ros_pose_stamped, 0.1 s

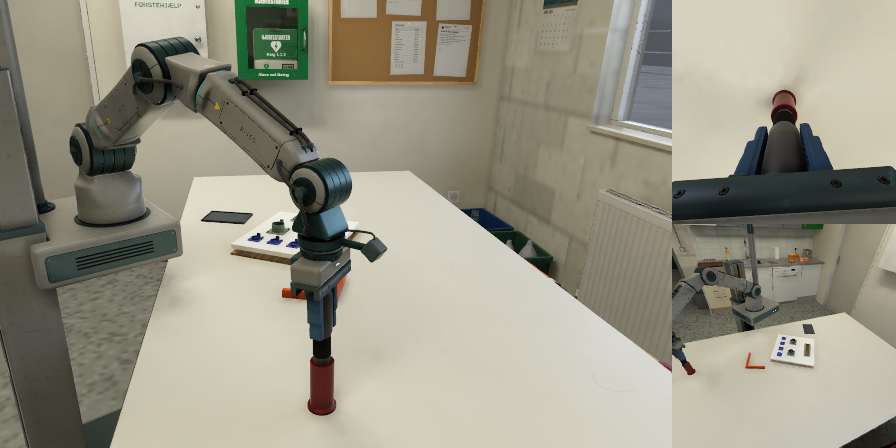R 170 -654 154, 1 -2 -100, -90 -43 0, 34. Base. Camera -253 -1186 569, 60 72 -34, 77 -64 2
pose: {position: {x: 0.1697, y: -0.6542, z: 0.1539}, orientation: {x: 0.845, y: -0.534, z: 0.012, w: 0.006}}
gripper: {position: 0.0340}
base: {forward: 0.0000, left: 0.0000, turn_left: 0.000}

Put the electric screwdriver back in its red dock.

pose: {position: {x: 0.1691, y: -0.6528, z: 0.1521}, orientation: {x: 0.845, y: -0.534, z: 0.010, w: 0.005}}
gripper: {position: 0.0002}
